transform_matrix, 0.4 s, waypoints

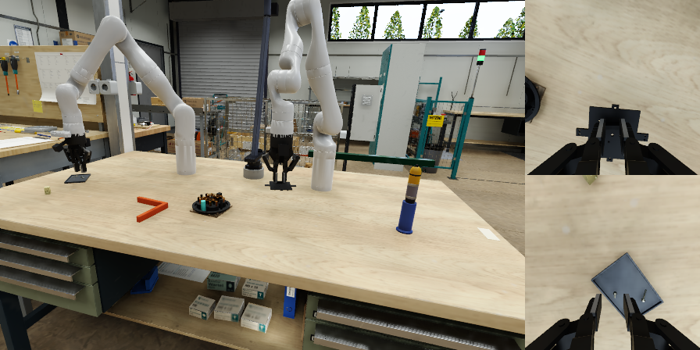R 327 -690 62, 0 0 -100, -6 -100 0, 30. L 351 198 126, 0 1 -100, -37 93 1, 19. Camera 1278 377 410, -93 -24 -29, -26 96 3
right matrix: 0.998 -0.060 -0.001 0.327 -0.060 -0.998 0.000 -0.690 -0.001 0.000 -1.000 0.062; gripper: 0.030
left matrix: -0.930 -0.369 0.000 0.351 -0.369 0.930 0.006 0.198 -0.002 0.006 -1.000 0.126; gripper: 0.019

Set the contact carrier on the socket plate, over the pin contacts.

left matrix: -0.639 -0.770 -0.001 0.384 -0.770 0.639 0.002 0.062 -0.001 0.002 -1.000 0.138; gripper: 0.000
